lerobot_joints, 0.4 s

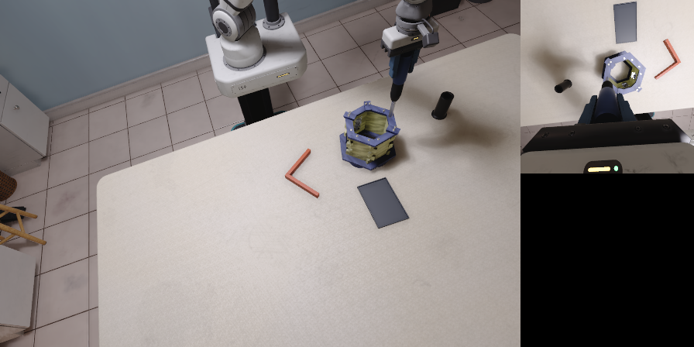R joints -40 26 89 -1 63 40, 493 362 316, 3 0 -100, 1 -100 0, 34. Torso joints 515. Base. Camera 1062 -42 937, -53 -2 -85, 23 96 -17
{"j1.pos": -40.4, "j2.pos": 26.4, "j3.pos": 89.5, "j4.pos": -1.3, "j5.pos": 62.9, "j6.pos": 40.4, "grip.pos": 31, "t1.pos": 514.8, "forward.pos": 0.0, "left.pos": 0.0, "turn_left.pos": 0.0}

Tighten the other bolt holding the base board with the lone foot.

{"j1.pos": -40.3, "j2.pos": 26.7, "j3.pos": 89.7, "j4.pos": -1.3, "j5.pos": 62.5, "j6.pos": 40.4, "grip.pos": 18, "t1.pos": 514.6, "forward.pos": 0.0, "left.pos": 0.0, "turn_left.pos": 0.0}
